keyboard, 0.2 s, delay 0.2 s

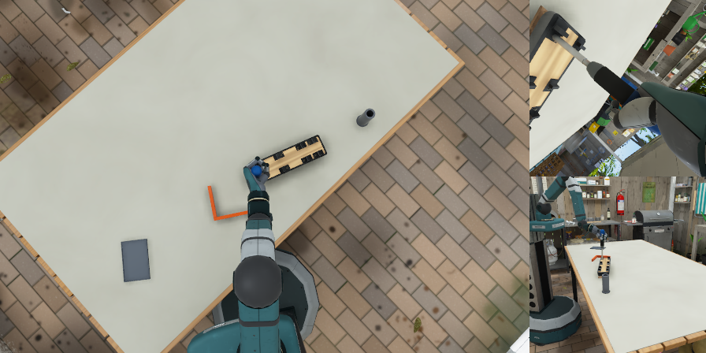R 18 1168 189, 58 26 77, -81 23 54, 0, tips 36 63 102, 19 35 71, 5 37 69. Base. Camera 1386, 1 99 11, 100 -1 0

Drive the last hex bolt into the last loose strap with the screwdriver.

> d1 w6
